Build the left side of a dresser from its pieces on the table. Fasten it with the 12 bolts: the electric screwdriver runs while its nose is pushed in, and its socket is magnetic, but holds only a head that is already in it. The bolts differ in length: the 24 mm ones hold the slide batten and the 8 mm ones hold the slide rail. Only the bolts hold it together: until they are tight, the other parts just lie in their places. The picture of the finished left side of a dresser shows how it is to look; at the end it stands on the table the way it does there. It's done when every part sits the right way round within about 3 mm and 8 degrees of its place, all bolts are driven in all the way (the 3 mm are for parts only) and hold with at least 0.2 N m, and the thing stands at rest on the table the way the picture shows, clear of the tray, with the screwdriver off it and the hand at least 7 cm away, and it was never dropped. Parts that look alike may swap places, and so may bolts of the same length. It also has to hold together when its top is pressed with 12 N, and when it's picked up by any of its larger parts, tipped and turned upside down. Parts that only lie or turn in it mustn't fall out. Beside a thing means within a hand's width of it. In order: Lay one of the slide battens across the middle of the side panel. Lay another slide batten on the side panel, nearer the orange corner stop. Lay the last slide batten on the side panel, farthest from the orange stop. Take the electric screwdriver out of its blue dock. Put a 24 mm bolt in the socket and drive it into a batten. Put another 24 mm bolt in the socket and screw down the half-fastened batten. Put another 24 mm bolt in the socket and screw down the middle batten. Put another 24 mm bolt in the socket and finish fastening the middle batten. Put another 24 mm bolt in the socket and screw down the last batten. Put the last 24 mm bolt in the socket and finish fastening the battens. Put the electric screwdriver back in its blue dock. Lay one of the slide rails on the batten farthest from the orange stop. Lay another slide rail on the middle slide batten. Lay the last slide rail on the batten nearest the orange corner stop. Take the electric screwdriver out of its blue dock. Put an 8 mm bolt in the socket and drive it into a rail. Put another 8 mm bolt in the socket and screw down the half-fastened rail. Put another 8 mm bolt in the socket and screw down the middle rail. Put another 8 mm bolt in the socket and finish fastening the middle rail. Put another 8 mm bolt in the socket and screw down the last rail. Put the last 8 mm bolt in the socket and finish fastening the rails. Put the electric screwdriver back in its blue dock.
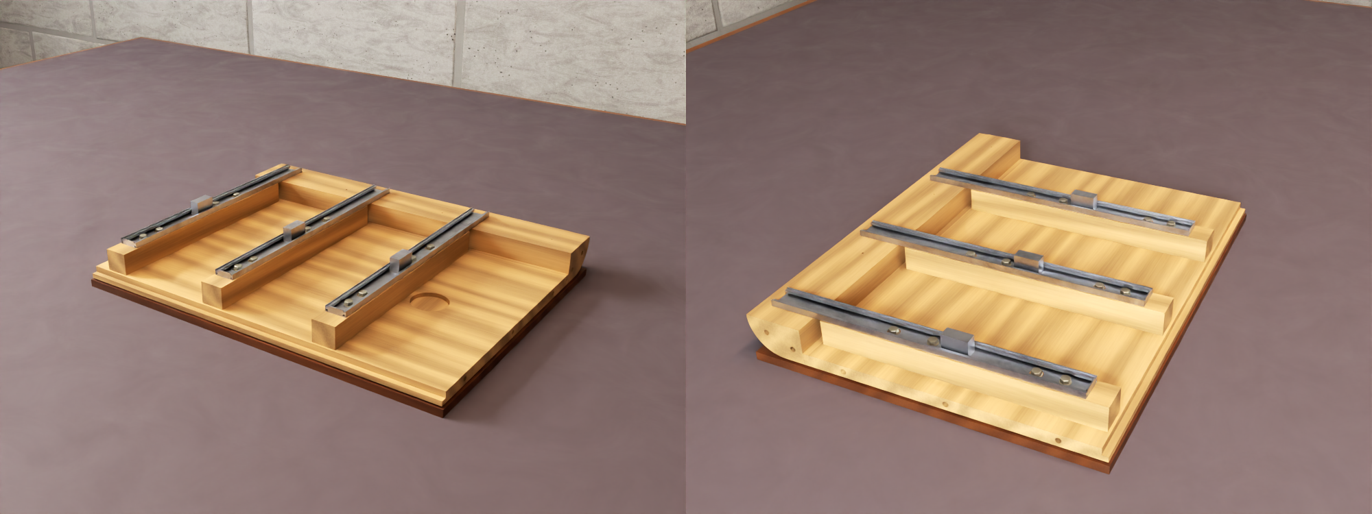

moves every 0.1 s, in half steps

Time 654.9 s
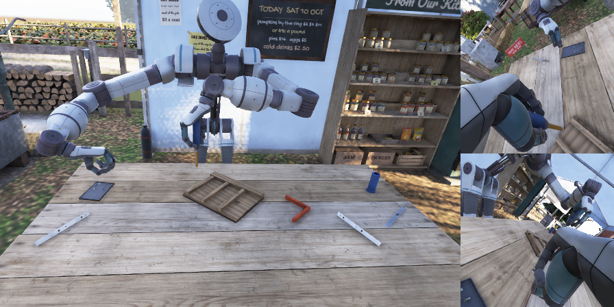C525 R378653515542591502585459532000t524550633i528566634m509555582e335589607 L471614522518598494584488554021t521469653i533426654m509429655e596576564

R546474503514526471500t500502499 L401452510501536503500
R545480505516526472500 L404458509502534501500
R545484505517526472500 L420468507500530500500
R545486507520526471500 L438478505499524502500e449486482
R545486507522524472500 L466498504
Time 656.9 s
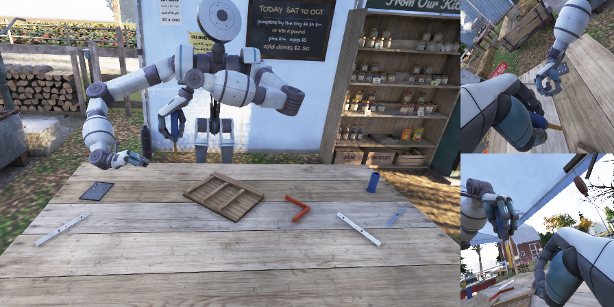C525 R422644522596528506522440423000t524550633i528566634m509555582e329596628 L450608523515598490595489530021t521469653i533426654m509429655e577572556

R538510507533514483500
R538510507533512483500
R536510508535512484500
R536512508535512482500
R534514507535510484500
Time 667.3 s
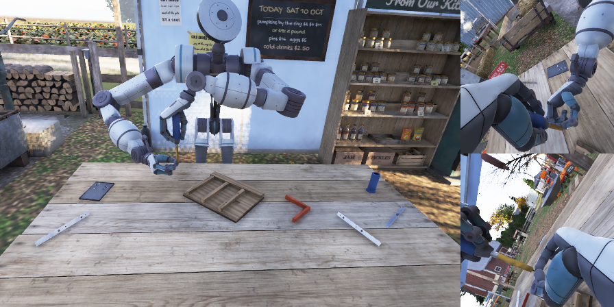C525 R454645524599492491492512401000t524550633i527567636m509555588e333609634 L452610523515598490595489530021t521469653i533426654m509429655e578574556

R499502502 L501476503
L501474503e501480498
L499474502
L499478502
L500488500
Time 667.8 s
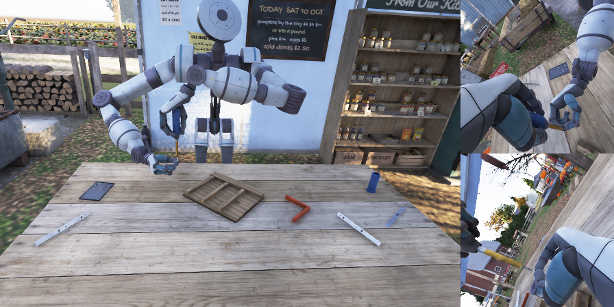C525 R454645524599492491492512401000t524550633i527567636m509555588e333609635 L452604523515598490595489530021t521469653i533426654m509429655e578570556

L500494500
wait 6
R500500500
hold
hold
hold
hold
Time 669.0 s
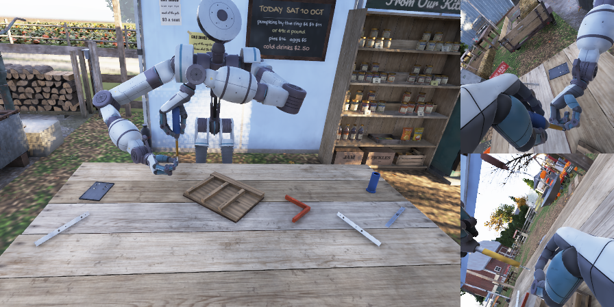C525 R453645524599492491492512401000t524550633i527567636m509555588e333609635 L452603523515598490595489530021t521469653i533426654m509429655e578570556

hold
Lt502471491
hold
hold
hold
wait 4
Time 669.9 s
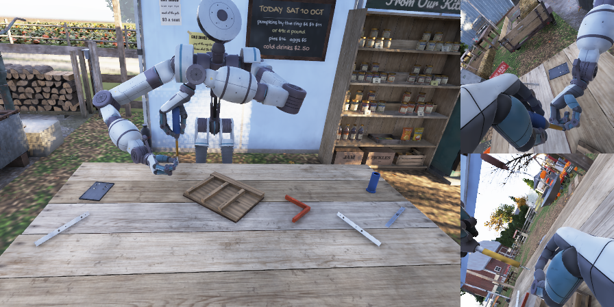C525 R454645524599492491492512401000t524550633i527567636m509555588e333609635 L452603523515598490595489530021t521469653i533426654m509429655e578570556

hold
hold
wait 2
R497500501 L503498499
R484500502 L510498496500496500500
R471500503499500502500 L523500492500490500500
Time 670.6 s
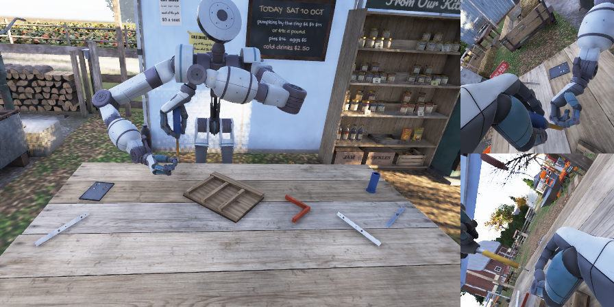C525 R451645525599492491492512401000t524550633i527567636m509555588e332608635 L453604522515598490594489531021t521469653i533426654m509429655e579570556

R464498499498500510500 L540510486500484500500
R470498490498500521500 L558522478500478500500
R485494479498500532500 L575534469500470500500
R498492471498500538500 L584540462500466500500e562514527
R506490470499500540500 L586544461501464498500
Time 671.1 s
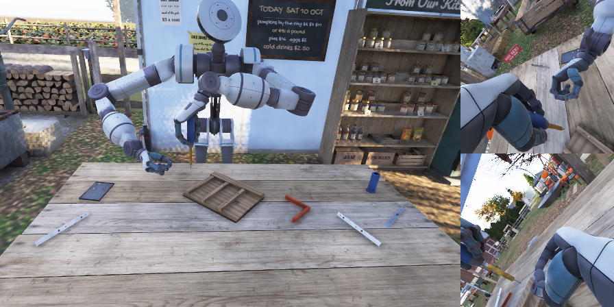C525 R447645520598515491490508401000t524550633i527567636m509555588e328599633 L470611516517598494584489553021t521469653i533426654m509429655e591573561

R506488470499500540500 L586542463499462497500
R503486471498498542500 L584540462498462499500
R496486473498498542500 L584540462498464499500
R488484476500498543500 L587540459498464499500e548512530
R483486483501500541500 L587540459498464499500
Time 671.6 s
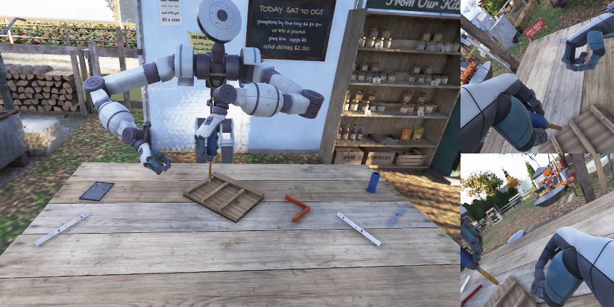C525 R446643513587549492489503401000t524550633i527567636m509555588e327588625 L493622506518598500562489578021t521469653i533426654m509429655e604578569

R478482485501500541500 L586542461498464499500
R478484491501498541500 L579544465501466498500
R474476490500498543500 L560542474501474498500
R471476493501498541500 L543540485498482499500e517512516
R468474494501498541500 L520534493498492499500
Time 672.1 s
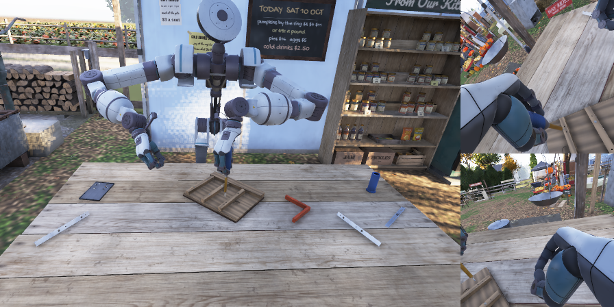C525 R438640510564577492489499401000t524550633i527567636m509555588e326578621 L509634499518598504542489590021t521469653i533426654m509429655e612583575

R464472494503498542500 L507526499
R461466500505498543500 L499520502
R459462505505500541500 L501518503
R452458511505500541500
R447456513505500541500 L499502502
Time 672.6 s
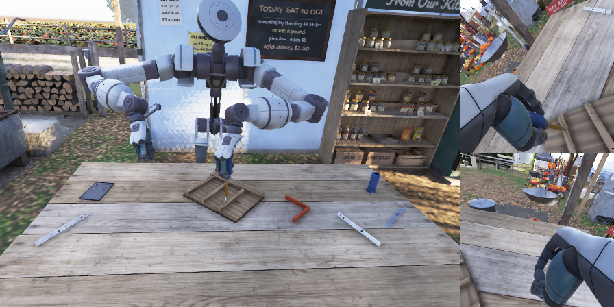C525 R425631511532594495490498401000t524550633i527567636m509555588e325573620 L510639499518598504542489590021t521469653i533426654m509429655e612585577

R445456515505500541500
R447462513507500537500
R455468510506500533500 Lm499511495
R467474508506500528500
R478482506504500521500
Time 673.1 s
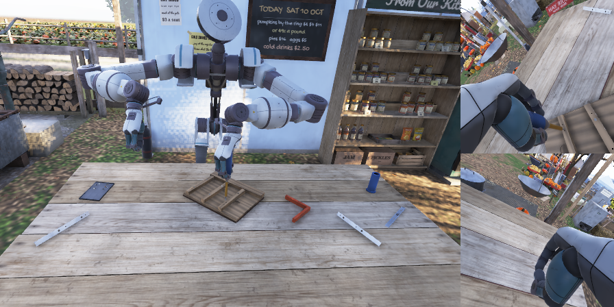C525 R413623515504600499490500400000t524550633i527567636m509555588e325569619 L509639500518598504542489590021t521469653i533426654m509429655e612585577

R486488503503500514500
R493494501
R497498501
hold
hold
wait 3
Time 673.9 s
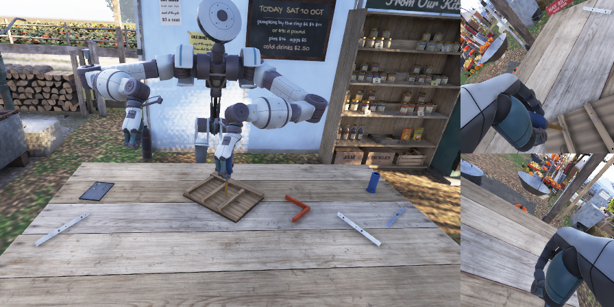C525 R411622515500600500490500400000t524550633i527567636m509555588e325569618 L509639499518598504542489590021t521469653i533426654m509429655e612585577

hold
hold
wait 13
L503500499500498500500
L503504497
hold
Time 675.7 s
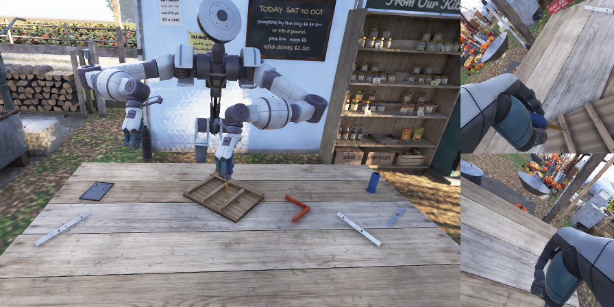C525 R411622515500600500490500400000t524550633i527567636m509555588e325569618 L510639499518598504541489590021t521469653i533426654m509429655e612586577

L500504500501500498500
L500504500
L499506502
L501504503
L501504503
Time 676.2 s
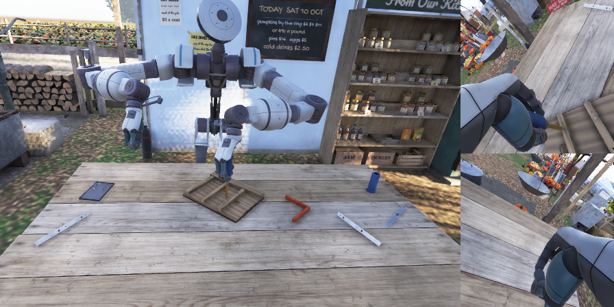C525 R411622515500600500490500400000t524550633i527567636m509555588e325569618 L510641499519598504541488590021t521469653i533426654m509429655e612586577

L500504500
L500506500
hold
hold
hold
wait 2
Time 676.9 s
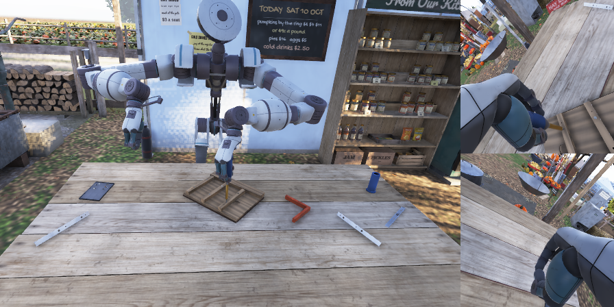C525 R411622515500600500490500400000t524550633i527567636m509555588e325569618 L510642499519598504541488590021t521469653i533426654m509429655e612587577

hold
hold
L497502501
L497506501
L499510502
L502510501
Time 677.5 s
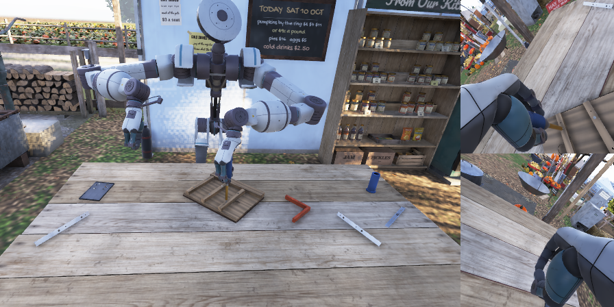C525 R411622515500600500490500400000t524550633i527567636m509555588e325569618 L510644500519598504541488590021t521469653i533426654m509429655e612588577

L499510502
L497508501
L498506499
L501504496
L501504498
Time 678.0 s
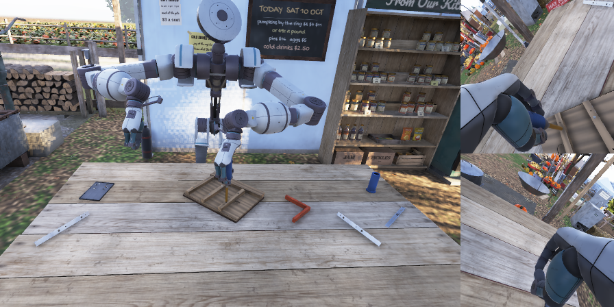C525 R411622515500600500490500400000t524550633i527567636m509555588e325569618 L510646499519598504541488590021t521469653i533426654m509429655e611589577

L502506501
L501506503i497514495
L501504503
L501504503500500500500
L499504504
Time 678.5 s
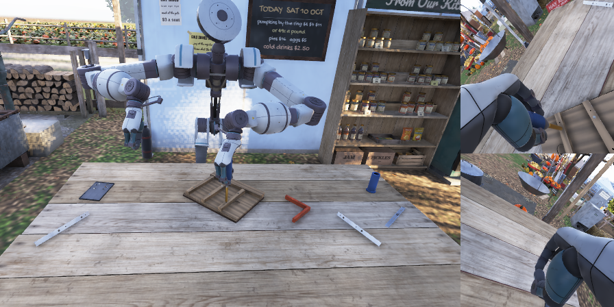C525 R411622515500600500490500400000t524550633i527567636m509555588e325569618 L510646499519598504541489590021t521469653i533426654m509429655e612589578

hold
L497506501
L498506499
hold
L501504498
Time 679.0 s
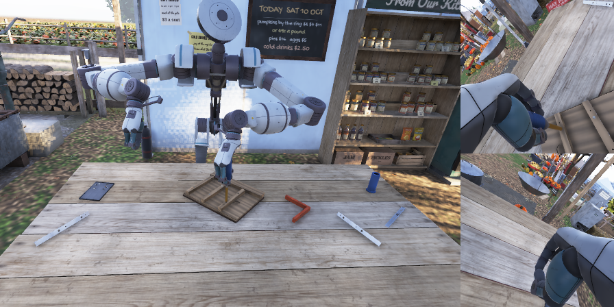C525 R411622515500600500490500400000t524550633i527567636m509555588e325569618 L510646500519598504541489591021t521469653i533426654m509429655e611589577

Le503494499
hold
hold
L502506501
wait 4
L502508501
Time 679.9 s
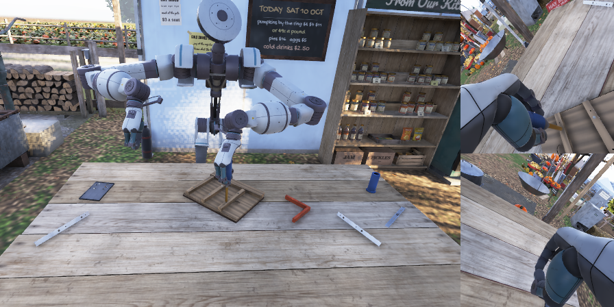C525 R411622515500600500490500400000t524550633i527567636m509555588e325569618 L510646499519598504541489590021t521469653i533426654m509429655e611588577

hold
hold
Lt502471491
hold
hold
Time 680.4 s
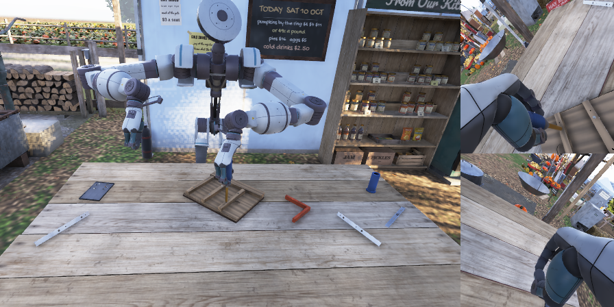C525 R411622515500600500490500400000t524550633i527567636m509555588e325569618 L510646499519598504541489590021t521469653i533426654m509429655e612589577

L501508503m499512494
hold
L502508501
hold
L500508500
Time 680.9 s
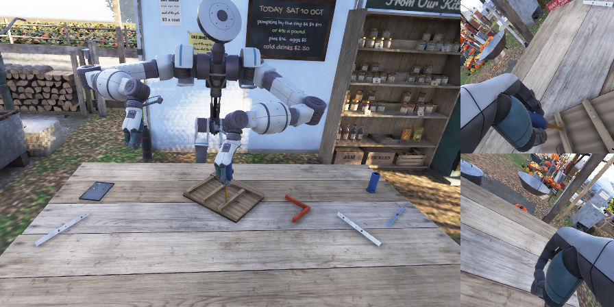C525 R411622515500600500490500400000t524550633i527567636m509555588e325569618 L510646499519598504541489590021t521469653i533426654m509429655e612589577

hold
hold
hold
L502508501
hold
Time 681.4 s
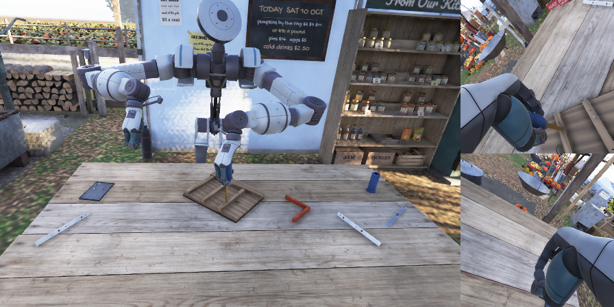C525 R411622515500600500490500400000t524550633i527567636m509555588e325569618 L510646499519598504541489590021t521469653i533426654m509429655e611589577

L504508501
hold
hold
hold
hold
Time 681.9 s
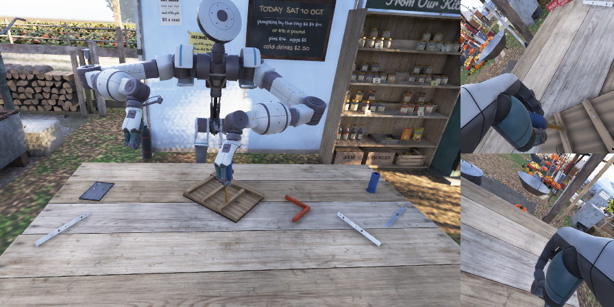C525 R411622515500600500490500400000t524550633i527567636m509555588e325569618 L510647499518598504541489590021t521469653i533426654m509429655e612589577

L500508500
hold
hold
hold
hold
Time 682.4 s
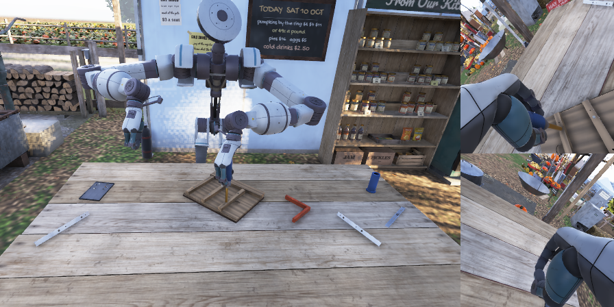C525 R411622515500600500490500400000t524550633i527567636m509555588e325569618 L510647499519598504541489590021t521469653i533426654m509429655e612589577

hold
hold
hold
hold
hold
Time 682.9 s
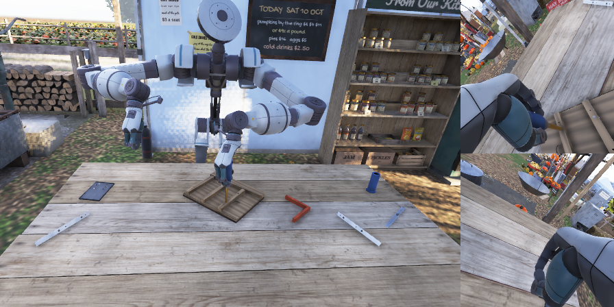C525 R411622515500600500490500400000t524550633i527567636m509555588e325569618 L510647499519598504541489590021t521469653i533426654m509429655e612589577

L502508501
hold
hold
L502508501
hold
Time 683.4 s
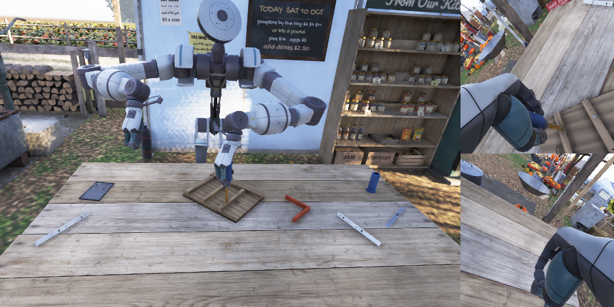C525 R411622515500600500490500400000t524550633i527567636m509555588e325569618 L510647499519598504541489590021t521469653i533426654m509429655e612589577

hold
L500508500
hold
hold
L500510500i498514495
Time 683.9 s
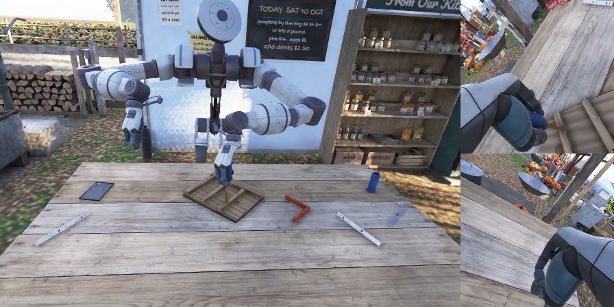C525 R411622515500600500490500400000t524550633i527567636m509555588e325569618 L510647499519598504541489590021t521469653i533426654m509429655e611589577

hold
L499508502
hold
hold
hold
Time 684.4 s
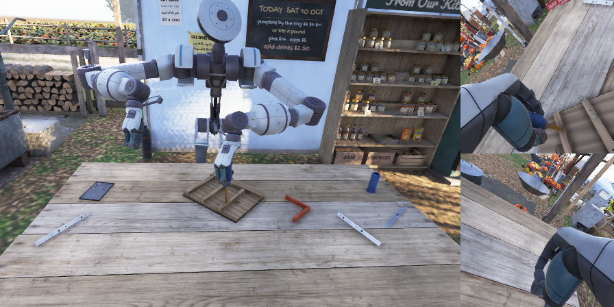C525 R411622515500600500490500400000t524550633i527567636m509555588e325569618 L510648499519598504541488591021t521469653i533426654m509429655e611589577

hold
hold
hold
hold
hold
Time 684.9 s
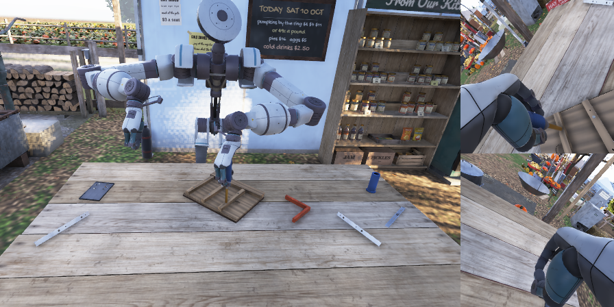C525 R411622515500600500490500400000t524550633i527567636m509555588e325569618 L510648499519598504541488591021t521469653i533426654m509429655e611589577

hold
hold
Lt497471491m499510495
hold
hold
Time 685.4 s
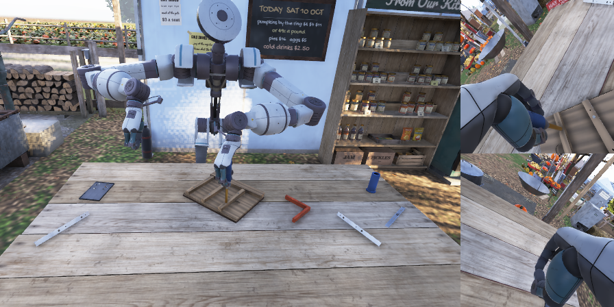C525 R411622515500600500490500400000t524550633i527567636m509555588e325569618 L510648499519598504541488591021t522469653i533426654m509429655e611589577

hold
L500506500500498500500
L500504500500494500500
L500500500500490500500
L501498503500490500500t500471491
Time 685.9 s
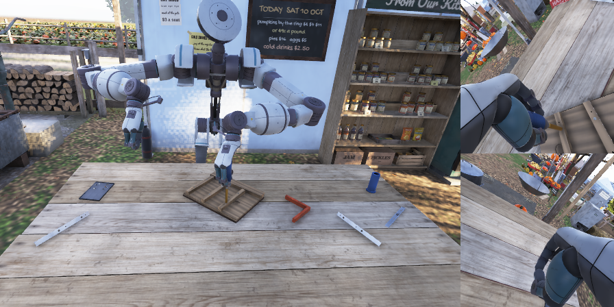C525 R411622515500600500490500400000t524550633i527567636m509555588e325569618 L510647499519598505536488592021t521469653i533426654m509429655e611590577

L502496501500490500500
L502496501500486500500
L500494500500488500500m499512494
L497492501500500500500
L497492501500512500500
